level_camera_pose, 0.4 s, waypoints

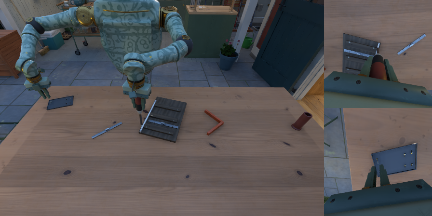R -704 631 752, 1 100 0, 95 -1 32, 11. L -100 502 536, 0 100 0, -96 0 27, 32. Base. Camera 690, 1 69 72, 100 -1 0
R324658438501600500595499532011 L475625384500600500404500527032 B500500500

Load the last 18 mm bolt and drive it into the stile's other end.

R324658438501600500595499532010 L474628383500600500404500527022
